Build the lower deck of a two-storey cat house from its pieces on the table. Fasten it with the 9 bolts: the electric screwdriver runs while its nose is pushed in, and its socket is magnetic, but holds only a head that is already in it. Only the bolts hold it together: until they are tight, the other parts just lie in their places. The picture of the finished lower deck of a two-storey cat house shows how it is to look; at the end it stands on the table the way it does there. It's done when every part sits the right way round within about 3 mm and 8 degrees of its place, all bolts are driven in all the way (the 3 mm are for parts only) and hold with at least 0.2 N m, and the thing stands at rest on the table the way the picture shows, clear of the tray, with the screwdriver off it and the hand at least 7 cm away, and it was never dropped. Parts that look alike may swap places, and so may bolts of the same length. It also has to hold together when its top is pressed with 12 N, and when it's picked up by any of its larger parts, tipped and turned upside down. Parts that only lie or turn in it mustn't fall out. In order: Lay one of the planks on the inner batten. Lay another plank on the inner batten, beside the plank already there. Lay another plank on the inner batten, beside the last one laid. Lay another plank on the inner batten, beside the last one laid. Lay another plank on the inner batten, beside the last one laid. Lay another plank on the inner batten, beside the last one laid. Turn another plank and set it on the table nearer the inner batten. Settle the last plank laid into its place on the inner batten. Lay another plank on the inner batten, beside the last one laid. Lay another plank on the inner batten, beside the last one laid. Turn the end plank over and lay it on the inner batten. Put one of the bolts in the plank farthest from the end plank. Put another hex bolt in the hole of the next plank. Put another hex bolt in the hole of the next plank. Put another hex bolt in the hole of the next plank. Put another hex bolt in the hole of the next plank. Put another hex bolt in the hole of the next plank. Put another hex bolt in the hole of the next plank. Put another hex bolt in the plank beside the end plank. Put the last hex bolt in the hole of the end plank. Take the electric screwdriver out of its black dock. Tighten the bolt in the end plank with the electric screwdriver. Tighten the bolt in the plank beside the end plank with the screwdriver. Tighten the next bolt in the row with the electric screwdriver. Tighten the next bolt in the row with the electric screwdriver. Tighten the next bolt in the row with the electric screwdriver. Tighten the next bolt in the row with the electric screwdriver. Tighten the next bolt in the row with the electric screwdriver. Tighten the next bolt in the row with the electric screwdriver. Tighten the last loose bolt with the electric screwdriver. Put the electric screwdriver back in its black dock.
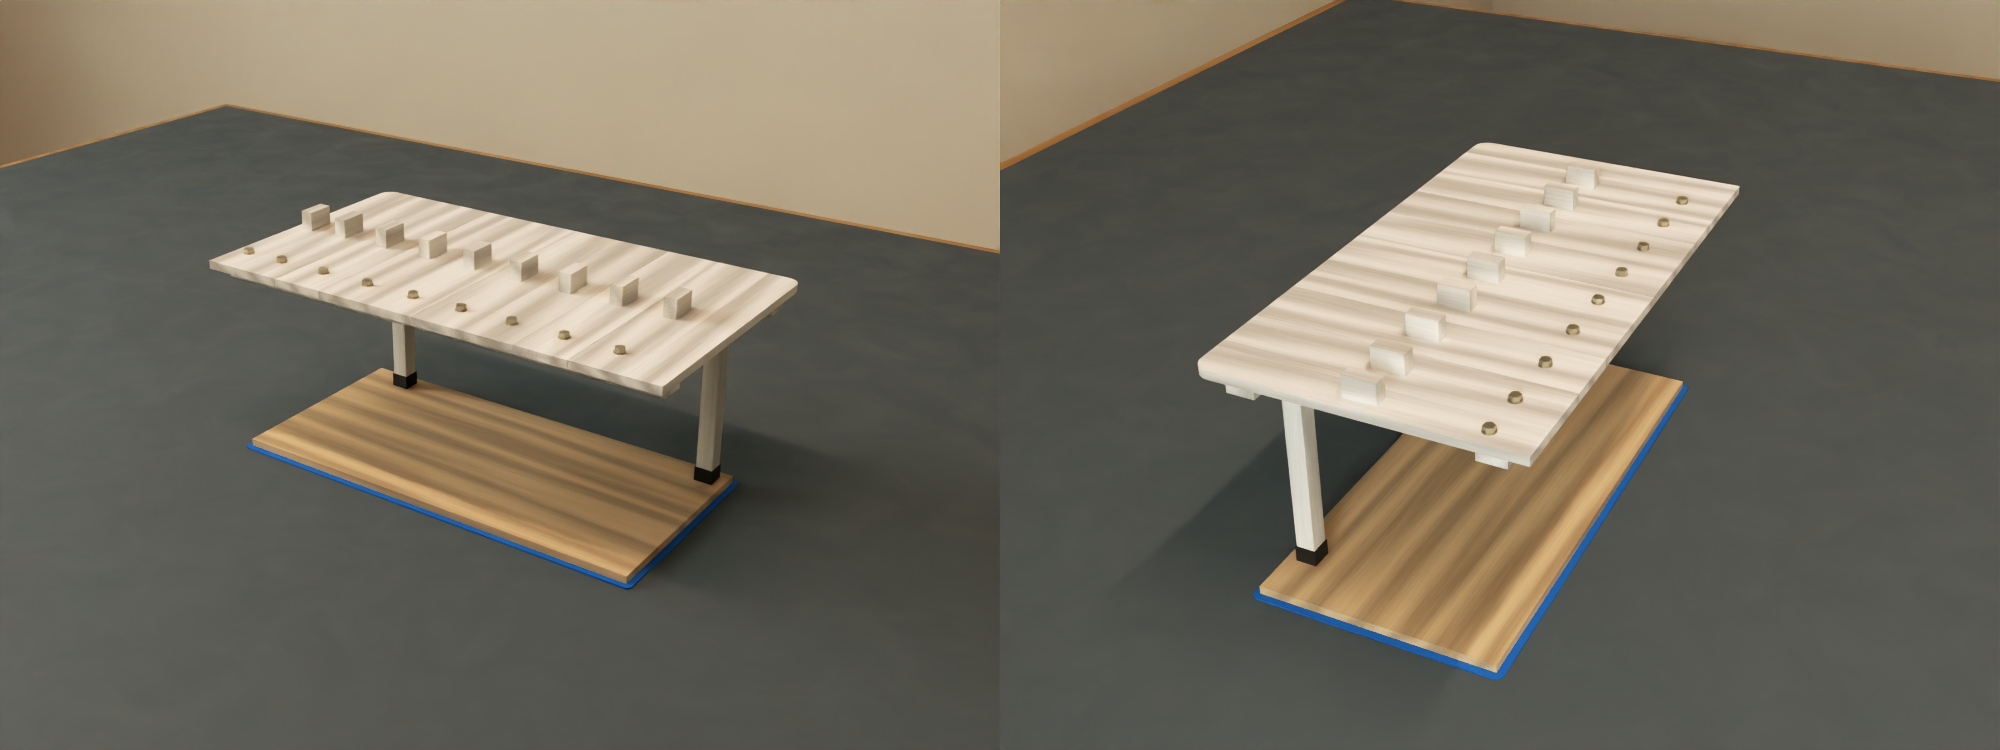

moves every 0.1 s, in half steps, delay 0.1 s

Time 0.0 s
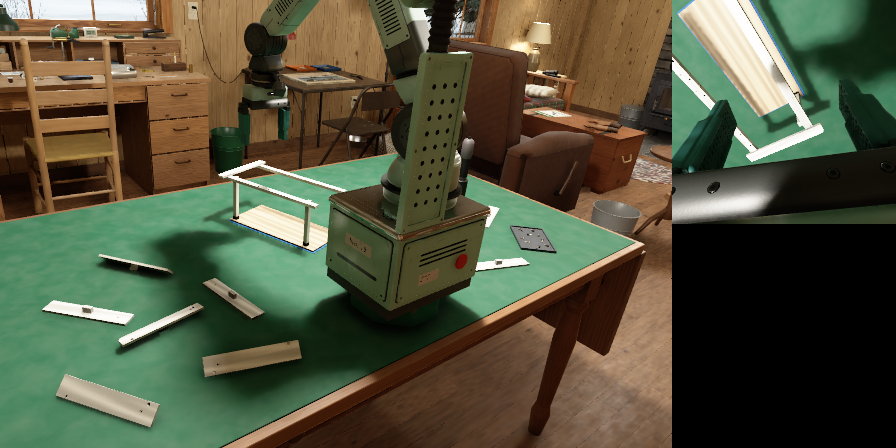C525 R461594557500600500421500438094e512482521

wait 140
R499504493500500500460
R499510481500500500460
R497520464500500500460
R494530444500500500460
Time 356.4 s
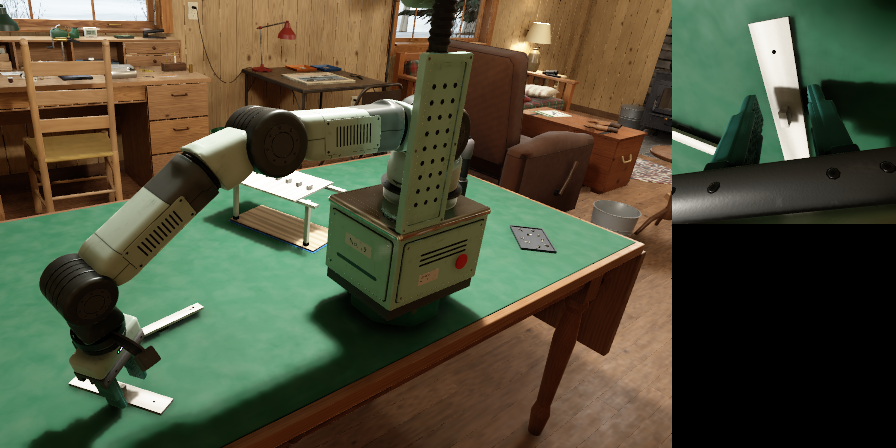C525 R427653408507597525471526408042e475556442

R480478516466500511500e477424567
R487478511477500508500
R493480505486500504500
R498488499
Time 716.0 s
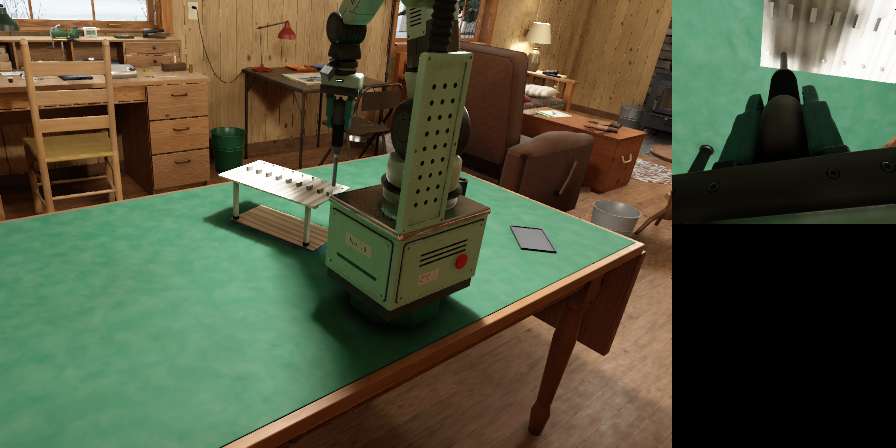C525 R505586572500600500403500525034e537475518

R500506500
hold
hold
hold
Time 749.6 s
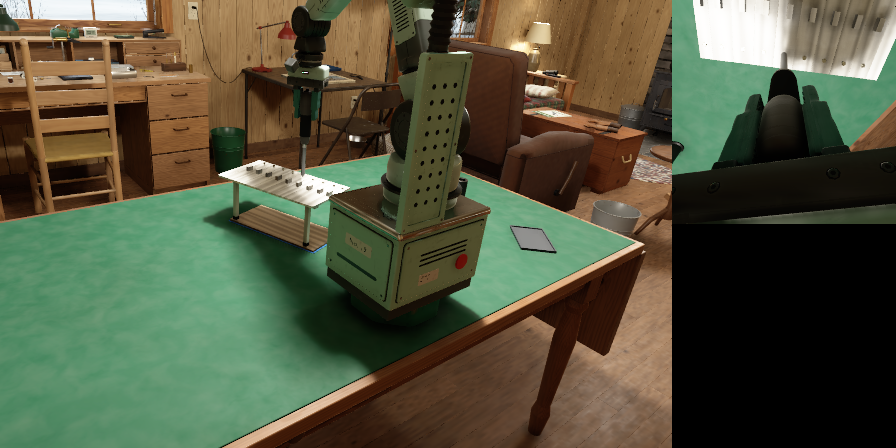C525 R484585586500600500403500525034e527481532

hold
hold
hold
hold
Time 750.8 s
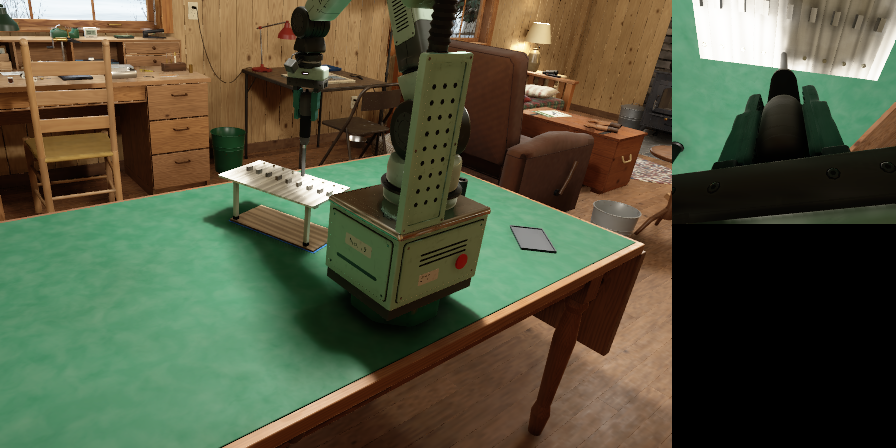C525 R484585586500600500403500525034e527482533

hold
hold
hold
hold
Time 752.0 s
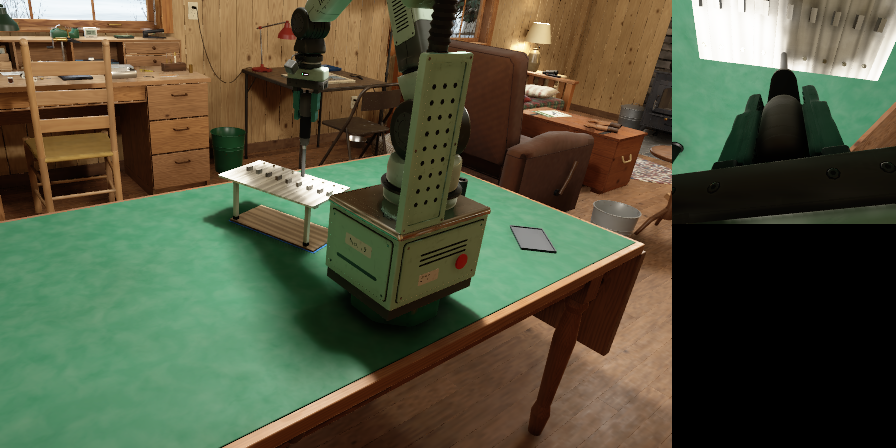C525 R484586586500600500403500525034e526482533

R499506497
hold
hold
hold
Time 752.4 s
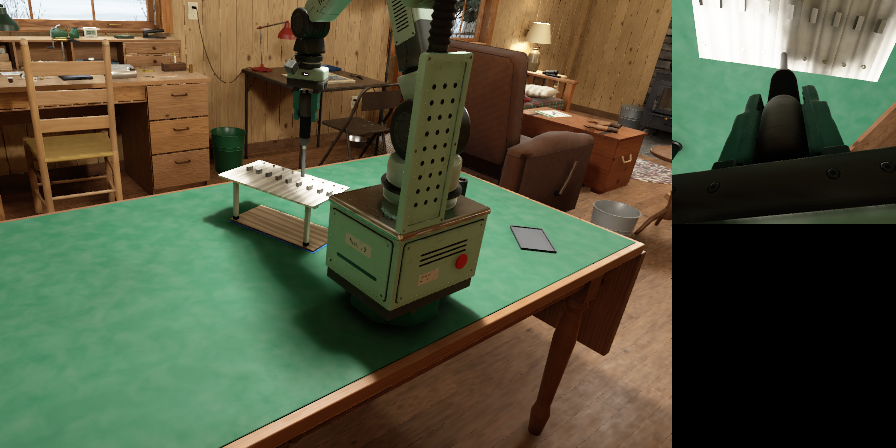C525 R484586586500600501403500525034e526482533

hold
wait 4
R501500498
R503488499
R497482505
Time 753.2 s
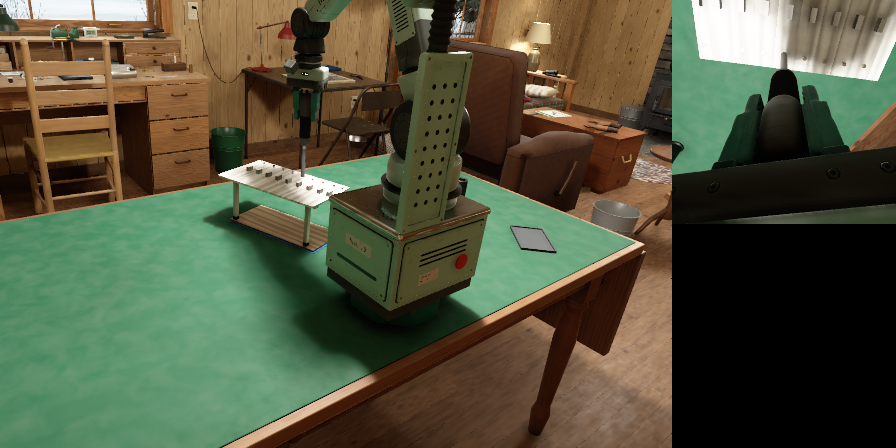C525 R484586586500600501403500525034e527481532

R487480516
R482484520
R486492517
R492496511
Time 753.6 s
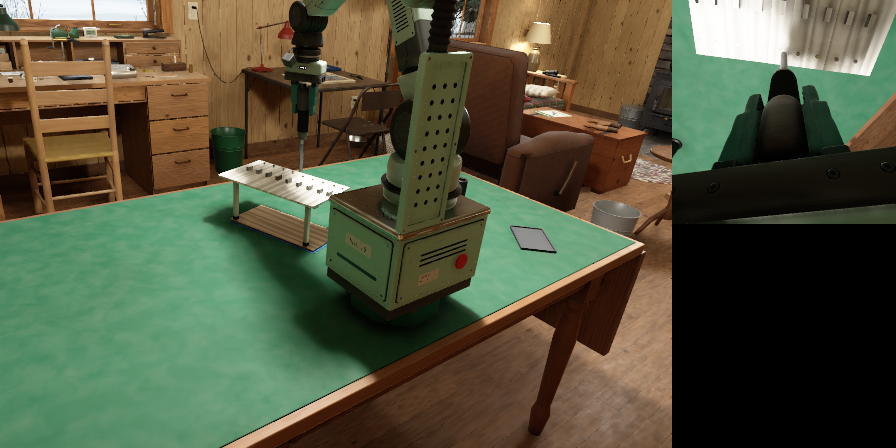C525 R482582588500600500403500525034e526482533

hold
hold
hold
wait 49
R496500500
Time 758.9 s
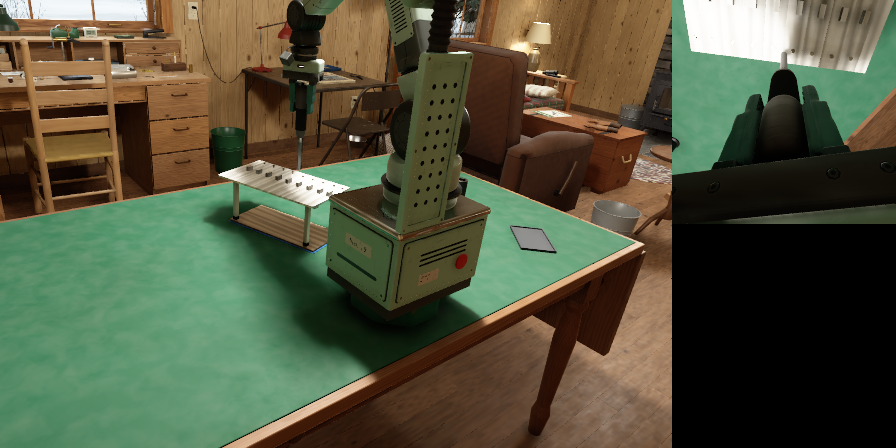C525 R481582590500600501403500525034e525483534

R492500502
R489500503
R488500500
R488500500
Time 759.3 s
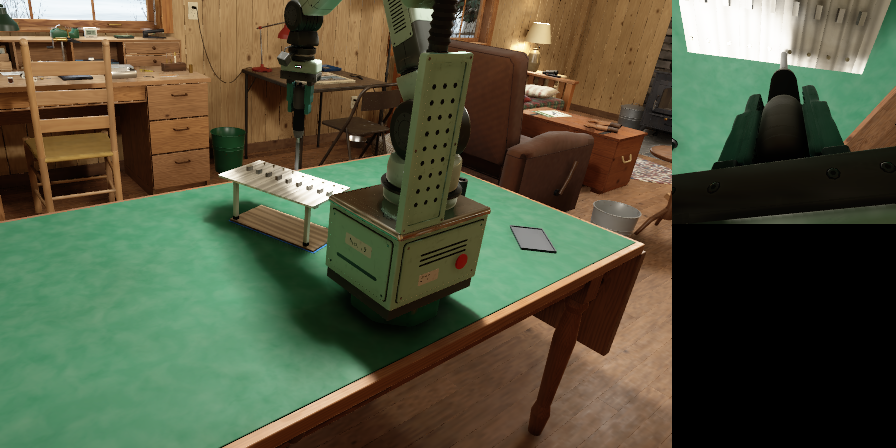C525 R479582590500600500403500525034e524483535

R490500501
R492500502
R495500502
R499502502
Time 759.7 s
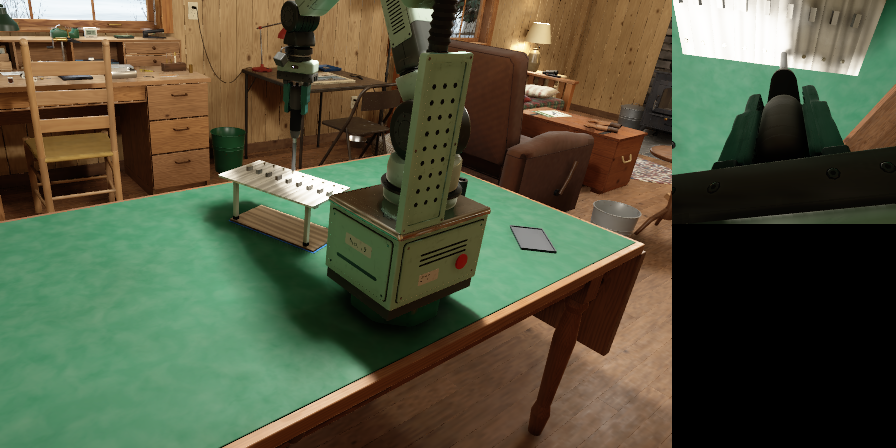C525 R477583590500600501403500526034e523484536

R500504500
R500504500
R500502500
R502504501
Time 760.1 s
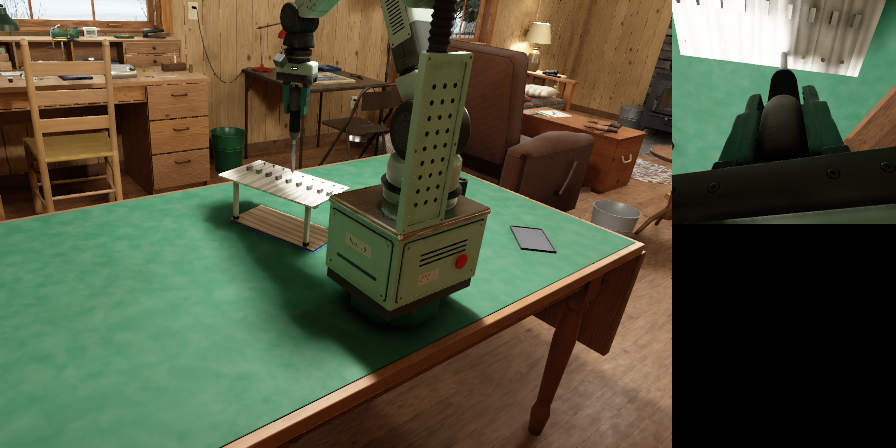C525 R477584590500600500403500525034e523484536

R500506500
R500510500
R501512498
hold
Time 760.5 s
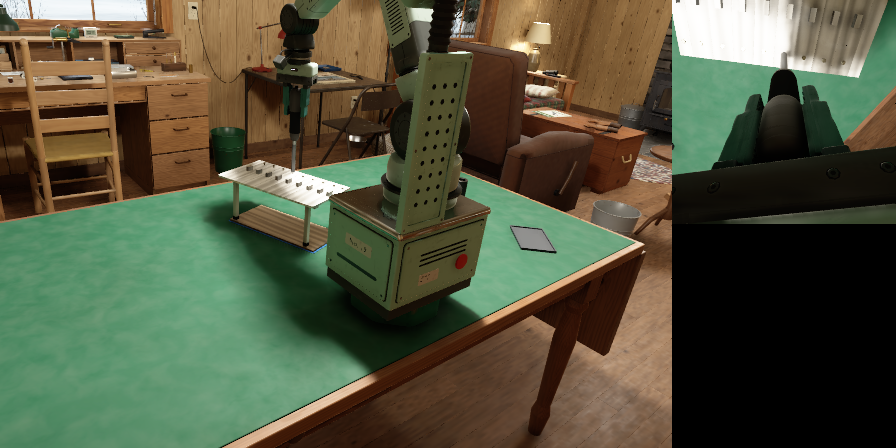C525 R477584590500600500403500526034e523485537

hold
hold
hold
hold
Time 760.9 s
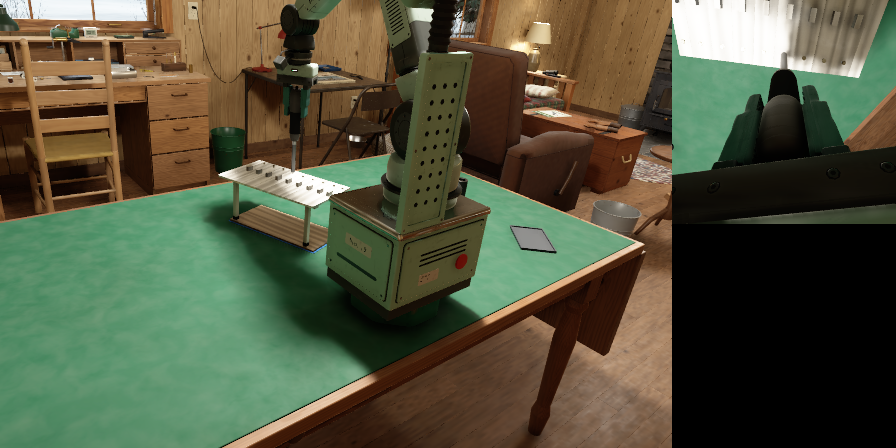C525 R477585590500600501403500525034e523484536

hold
R500508500
hold
hold
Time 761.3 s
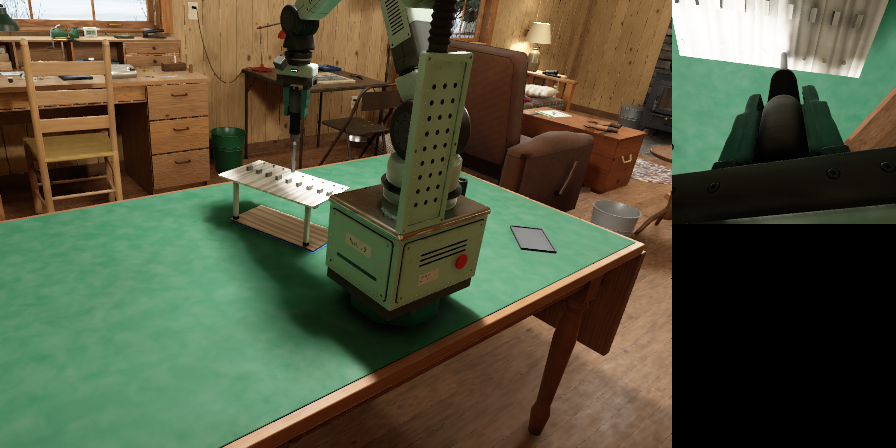C525 R477585590500600500403500525034e523485537

hold
hold
hold
R500508500
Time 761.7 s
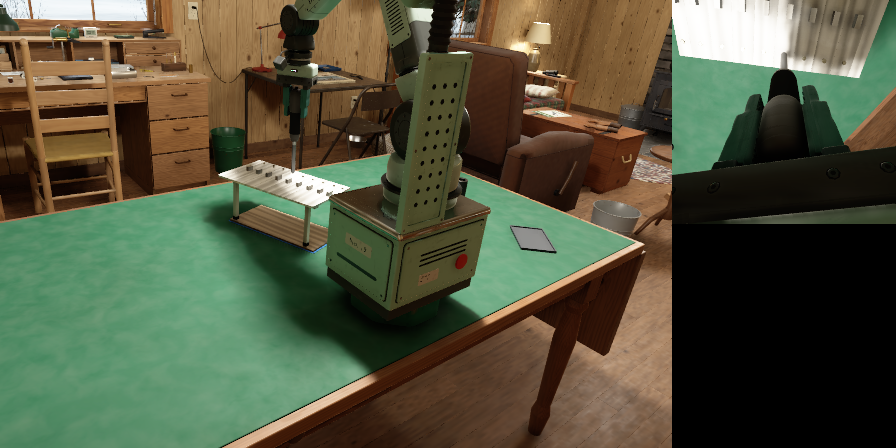C525 R477585590500600500403500525034e523485537

hold
hold
R501508498
hold
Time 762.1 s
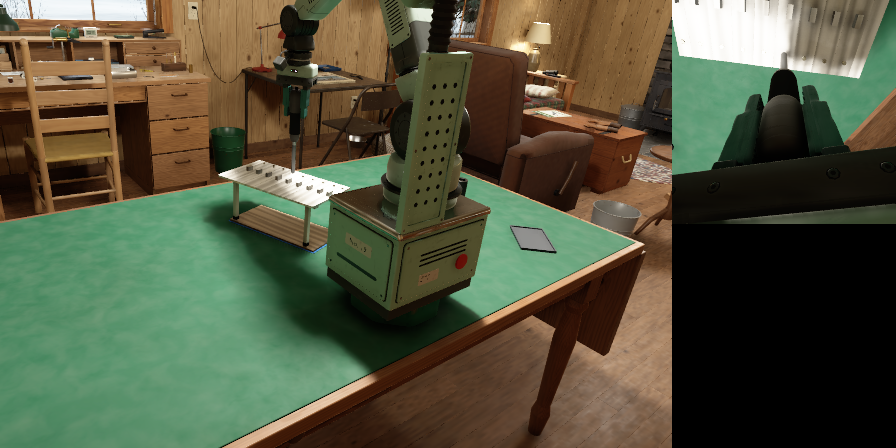C525 R477585590500600500403500525034e522485537

hold
hold
hold
hold
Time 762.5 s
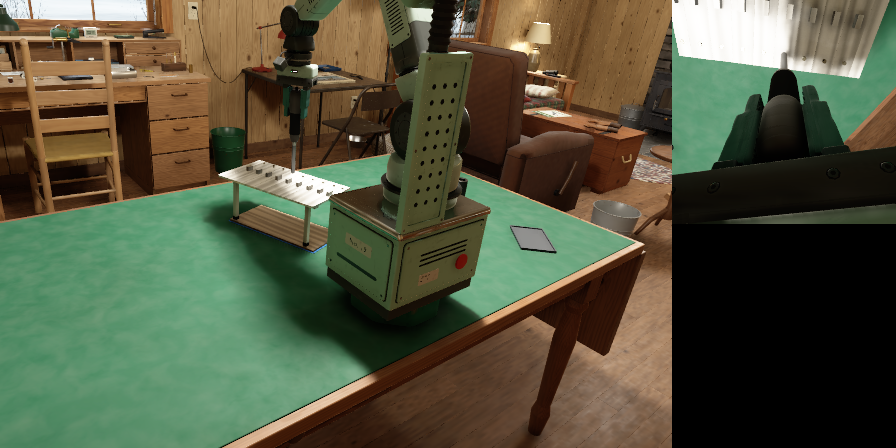C525 R477585590500600501403500525034e522485537

hold
R500508500
hold
hold
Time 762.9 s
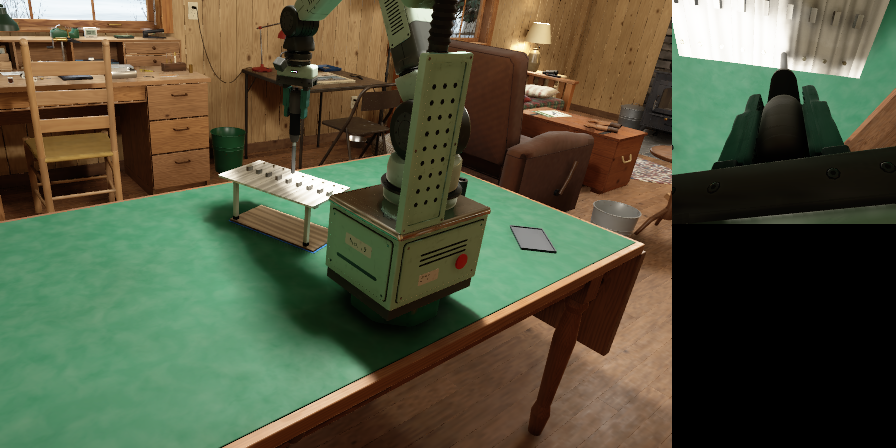C525 R477585590500600500403500525034e522485537

hold
hold
hold
R501508498
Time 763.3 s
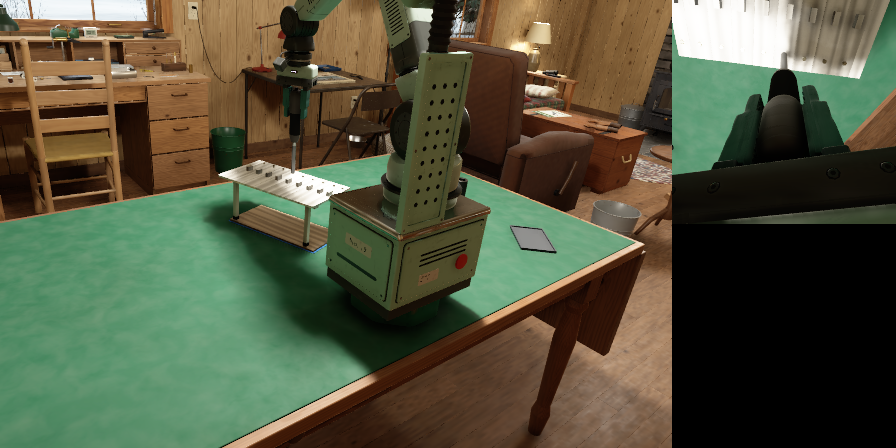C525 R477586590500600500403500525034e522485537

hold
hold
R500508500
hold
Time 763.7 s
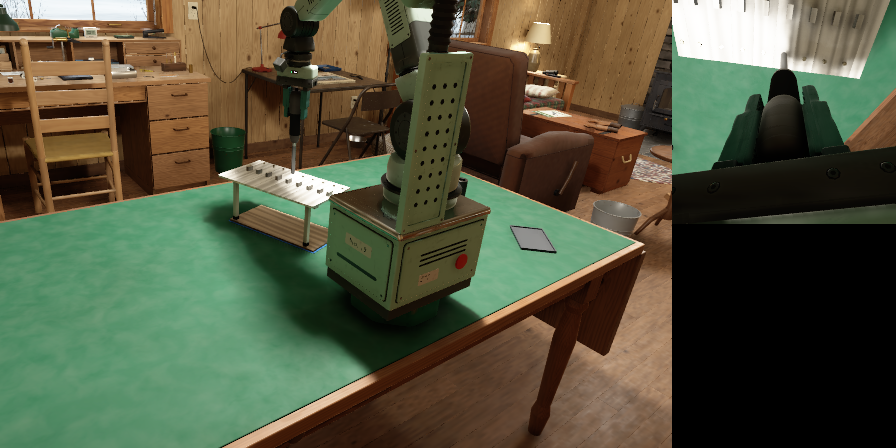C525 R477586590500600501403500525034e522485537

hold
R501506498
hold
hold
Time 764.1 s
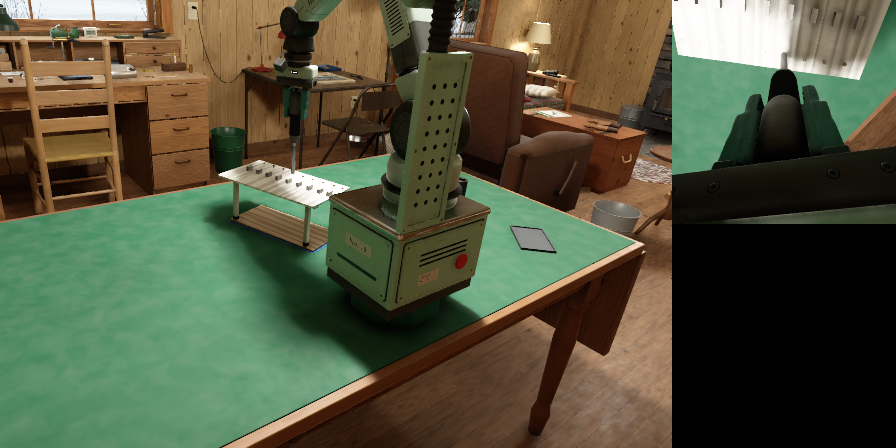C525 R477586590500600501403500524034e522485537

hold
hold
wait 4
R500496500
R499484502
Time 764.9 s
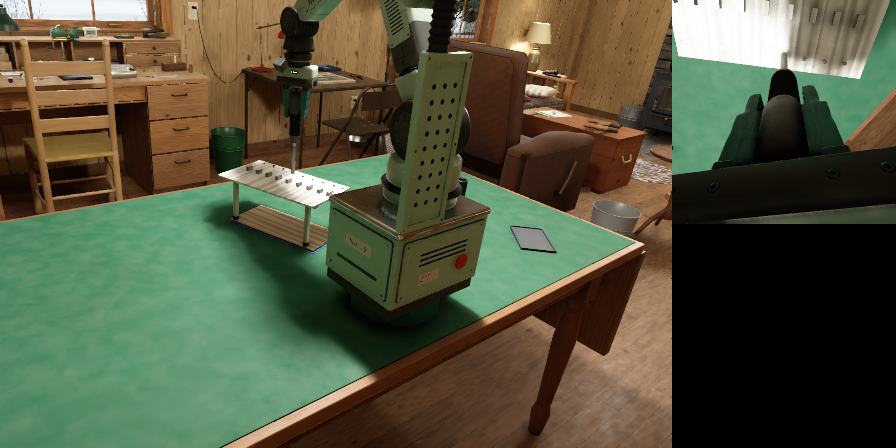C525 R477586590500600501403500525034e522485537

R493482508
R486478517
R485486519
R489494517
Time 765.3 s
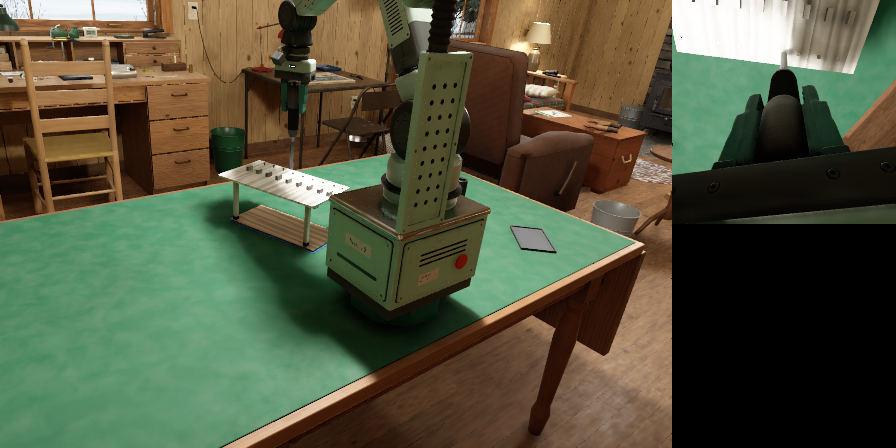C525 R475582593500600500403500526034e522485537

R495498509
R498500504
hold
R500498500
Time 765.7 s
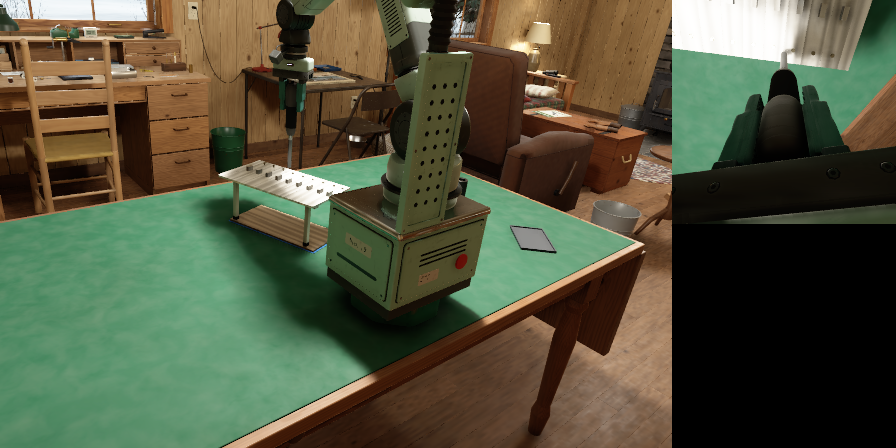C525 R474582594500600500403500525034e521486539

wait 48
R497498501
R491500500
R488500500
R488498500
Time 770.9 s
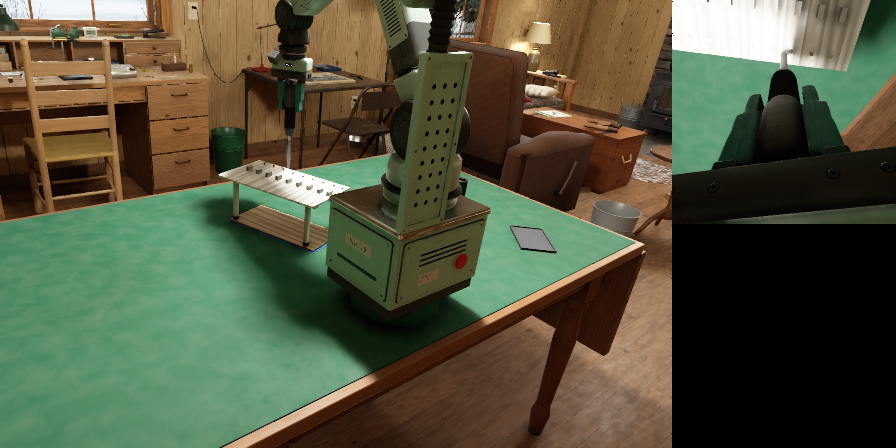C525 R473582594500600500403500526034e521486539

R490498501
R490500501
R491502500
R493502501
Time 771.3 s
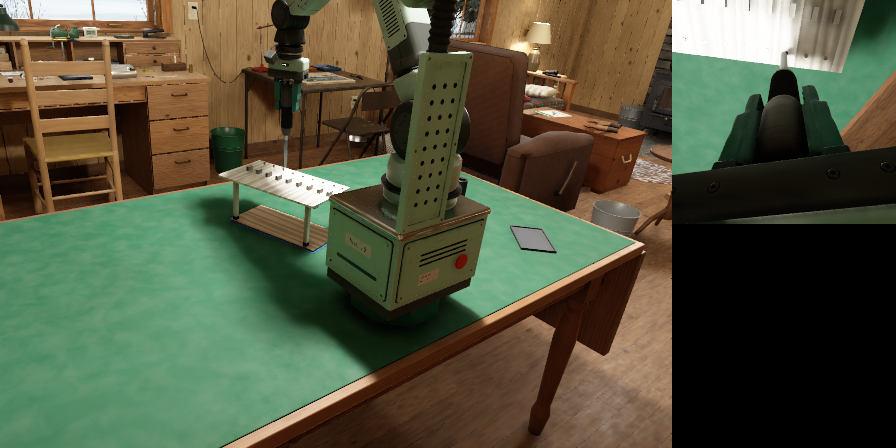C525 R471583595500600501403500526034e519487540

R496502500
R500502500
R500502500
R500502500
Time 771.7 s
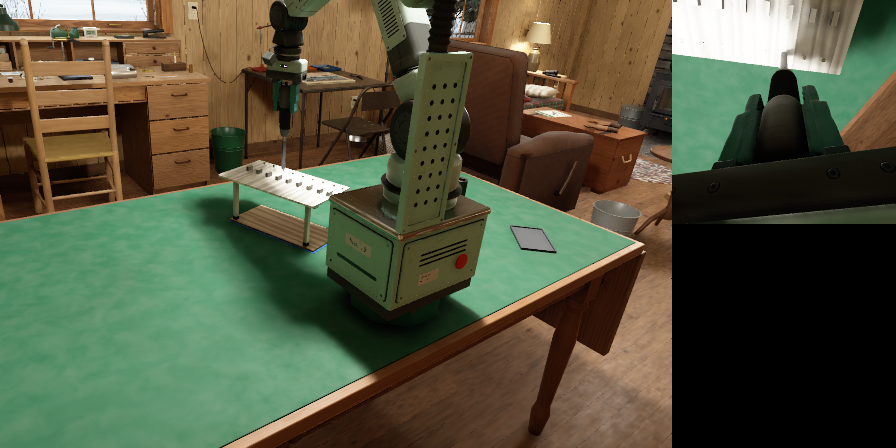C525 R470583595500600501403500525034e519488540

R500506500
R500510500
R500512500
R500512500
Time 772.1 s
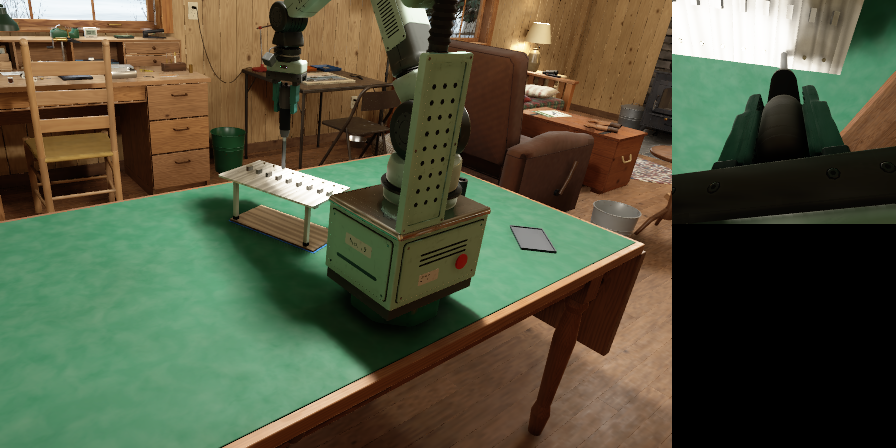C525 R470584595500600501403500525034e518488540

hold
R500508500
hold
hold
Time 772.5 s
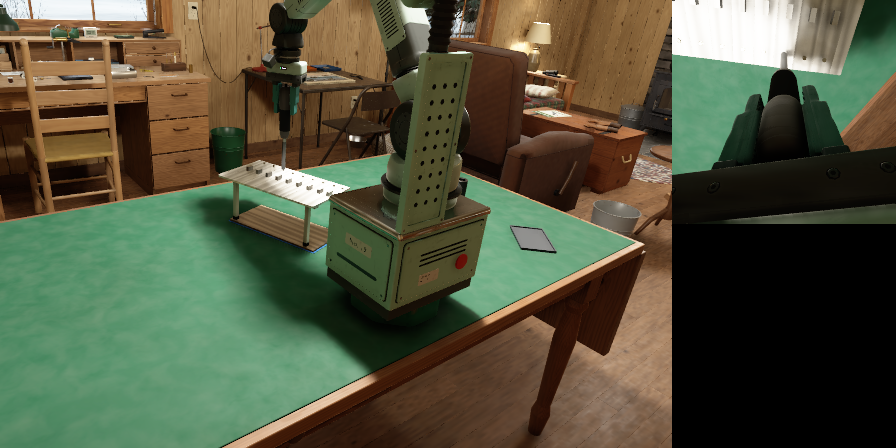C525 R470585595500600501403500525034e518488541

R501508498
hold
hold
hold
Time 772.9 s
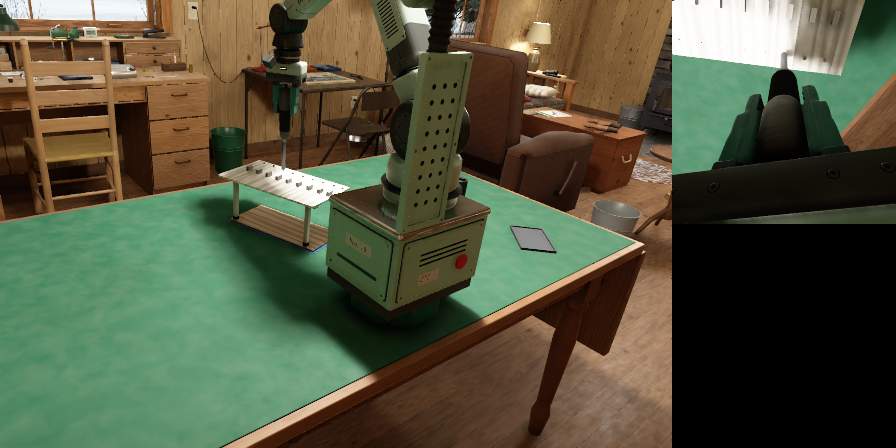C525 R470585595500600501403500525034e518488541

hold
R500506500
hold
R500508500
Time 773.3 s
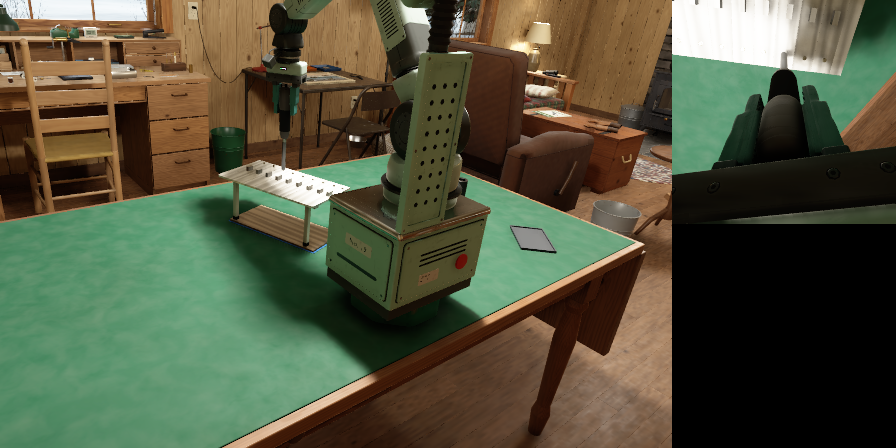C525 R470585595500600501403500525034e518488541

hold
hold
hold
hold
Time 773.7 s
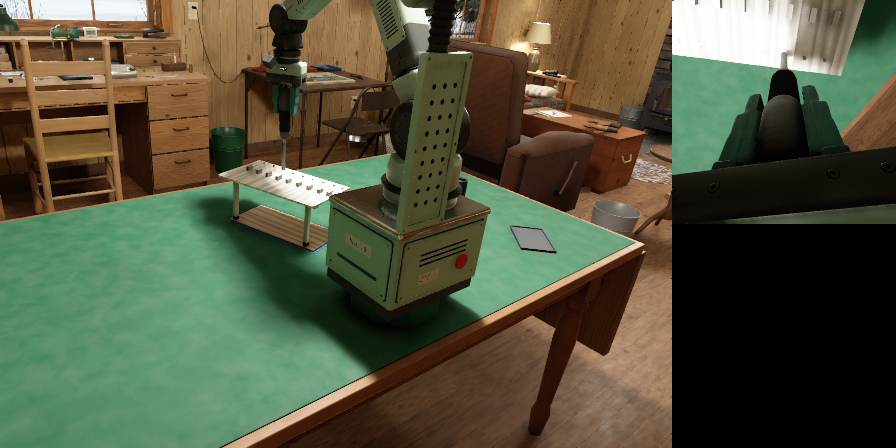C525 R470585595500600501403500525034e518488541

hold
R500508500
hold
hold
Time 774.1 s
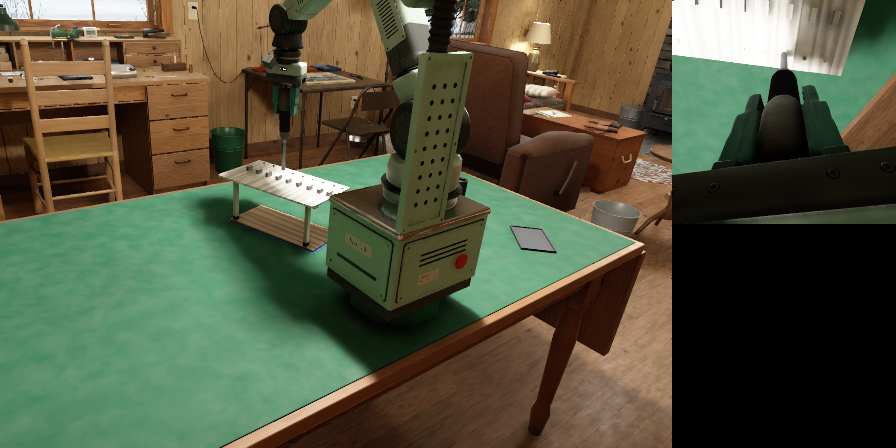C525 R470585595500600500403500525034e518489541

R501508498
hold
hold
hold
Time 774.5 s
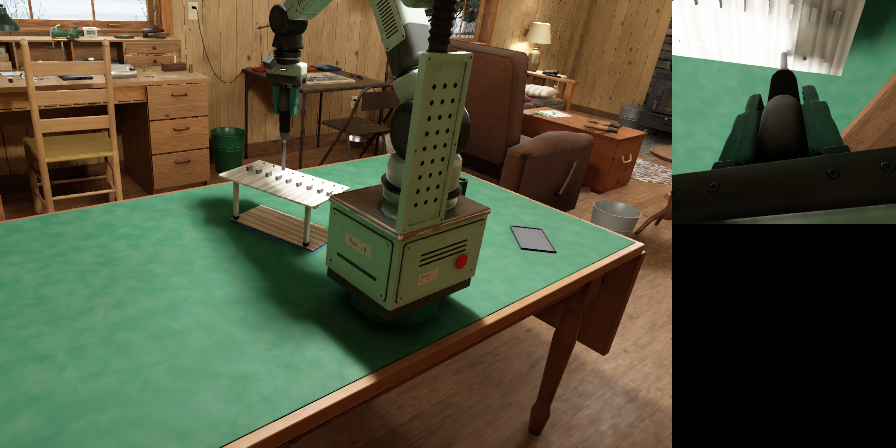C525 R470585595500600501403500525034e518488541

hold
hold
R500508500
hold
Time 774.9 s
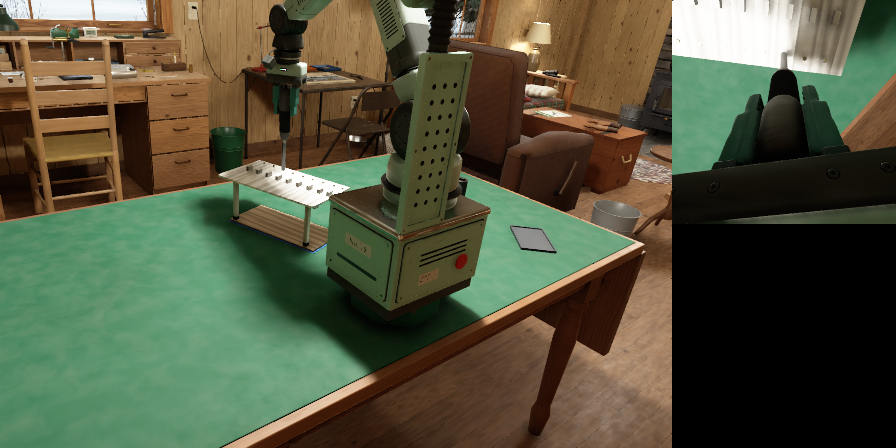C525 R470586595500600501403500525034e518488541

hold
hold
hold
hold
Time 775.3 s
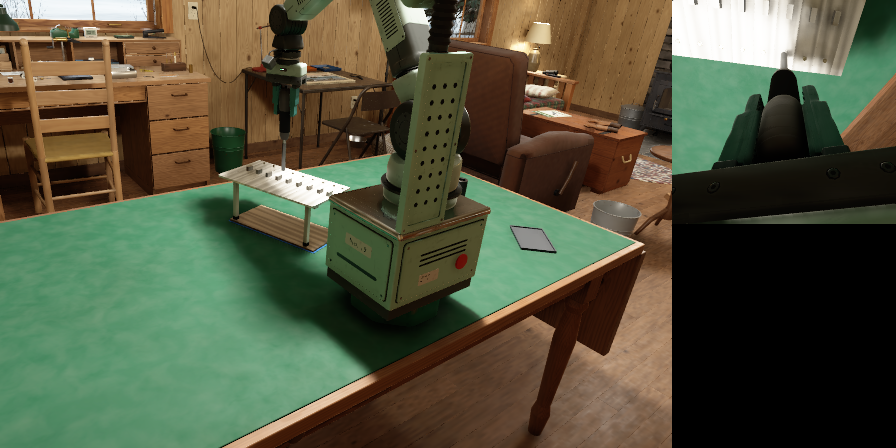C525 R470586595500600500403500525034e518489541

R501508498
hold
hold
R500508500
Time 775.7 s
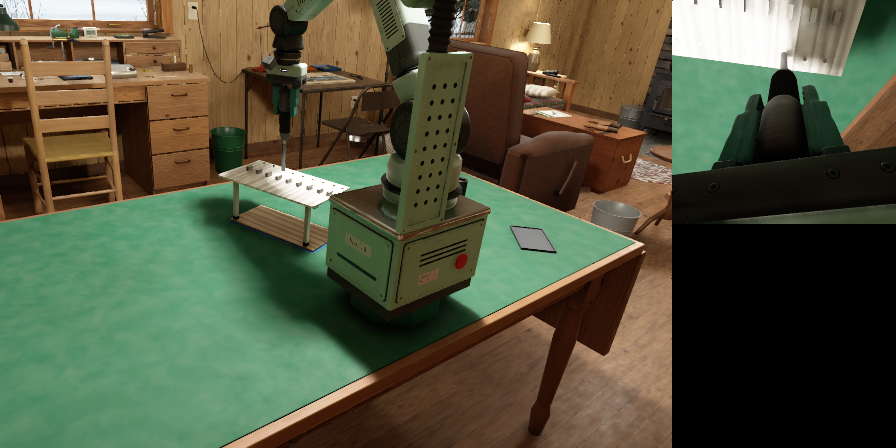C525 R470586595500600501403500525034e518488541

hold
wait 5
R500506500
R500498500
R501488498
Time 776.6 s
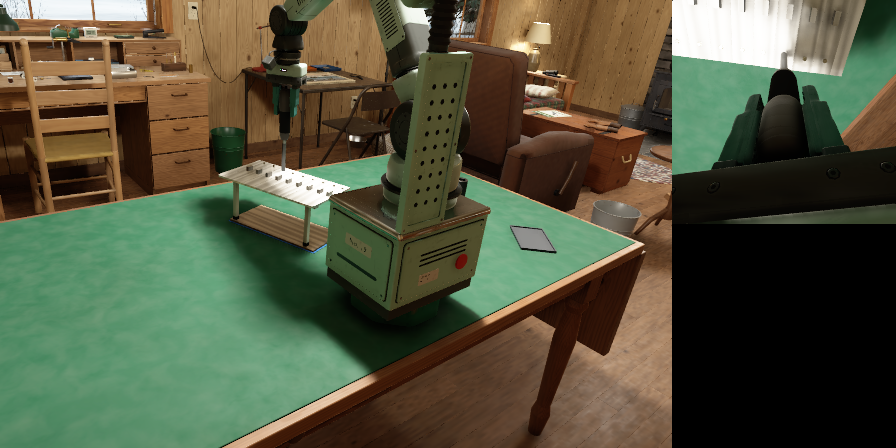C525 R470586595500600500403500525034e518489541

R495484504
R487480516
R485484519
R489492517
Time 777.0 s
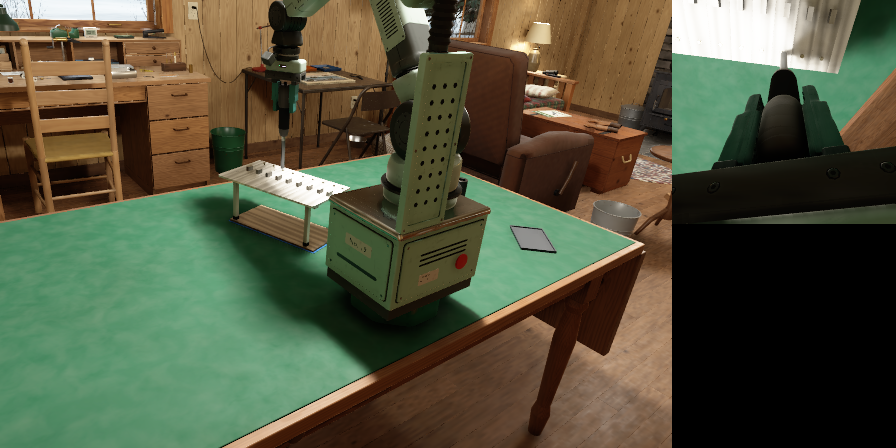C525 R469584596500600500403500526034e518489541

R492498511
hold
hold
hold
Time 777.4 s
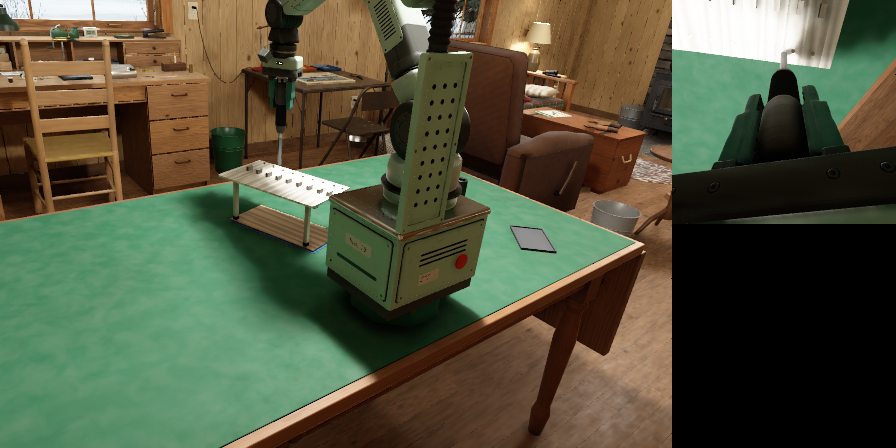C525 R467582599500600501403500526034e516490543

hold
hold
hold
hold
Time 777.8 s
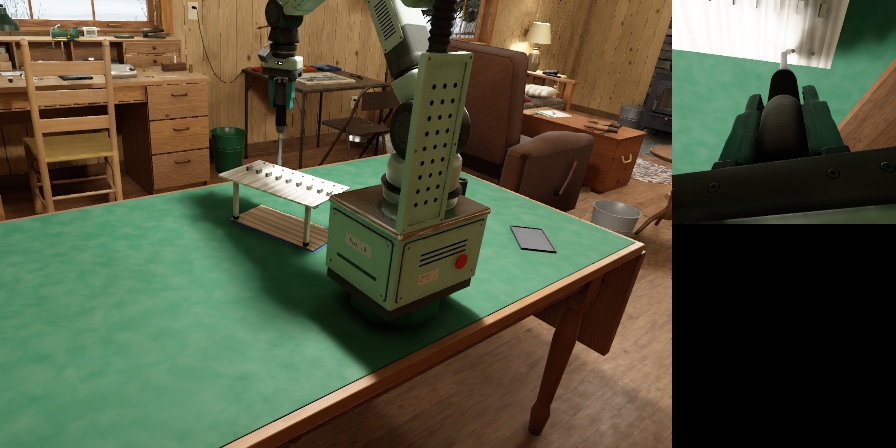C525 R467582599500600501403500526034e516490543

hold
hold
hold
hold
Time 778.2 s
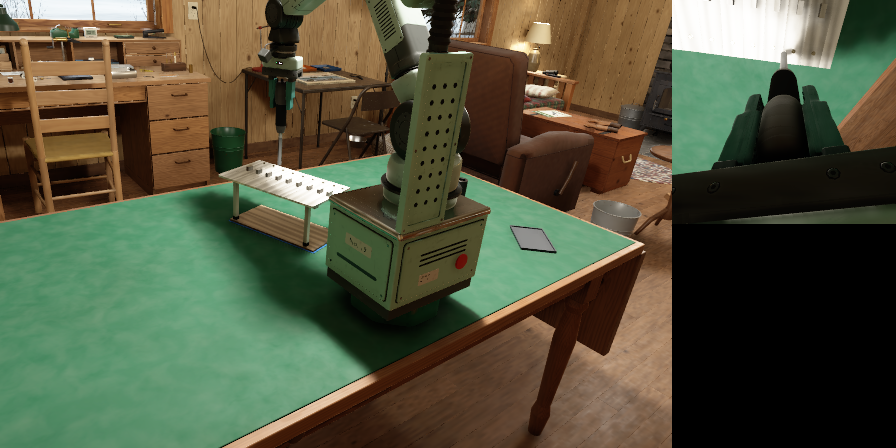C525 R467582599500600501403500526034e516490543

hold
hold
hold
hold
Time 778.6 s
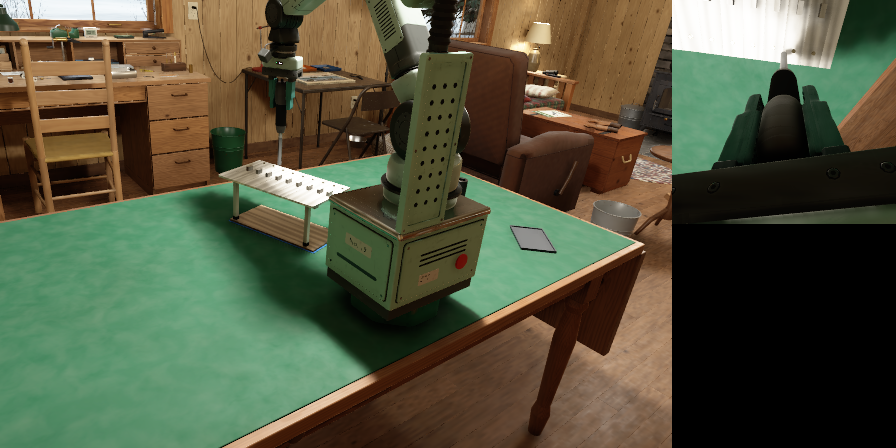C525 R467582599500600501403500526034e516490543

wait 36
R497498501
R493498501
R490500501
R490500501
R490498501
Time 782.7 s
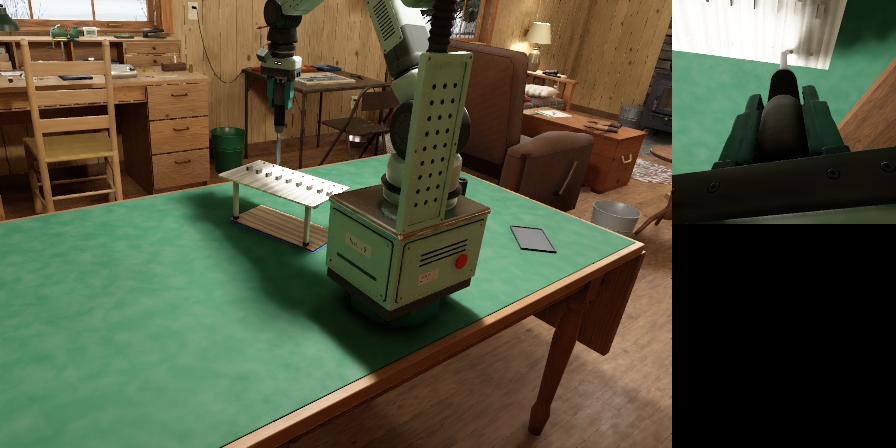C525 R466582599500600501403500526034e516491543

R488498500
R490500501
R493500501
R495500502
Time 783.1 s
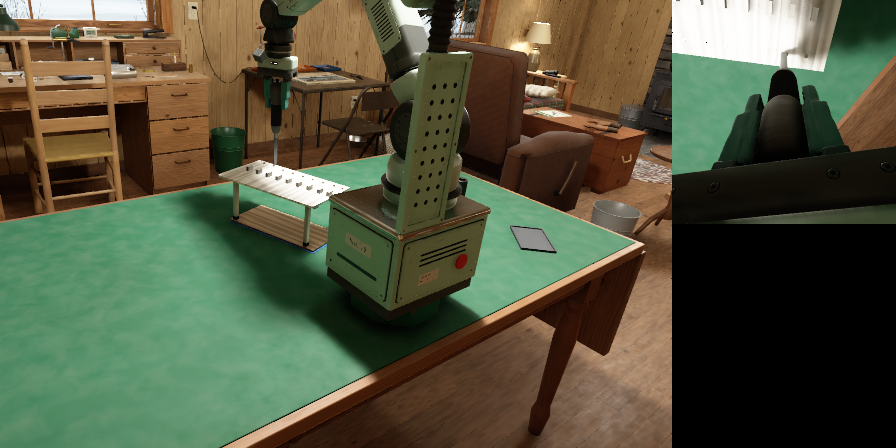C525 R464583599500600500403500526034e514492544

R497502501
R502504501
R502504501
R500506500
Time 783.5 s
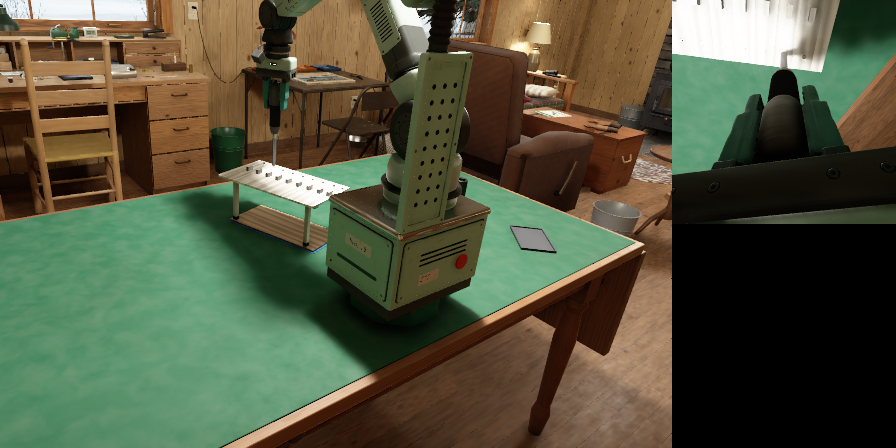C525 R463583599500600501403500526034e514492544

R500508500
R501512498
R500512500
R500512500
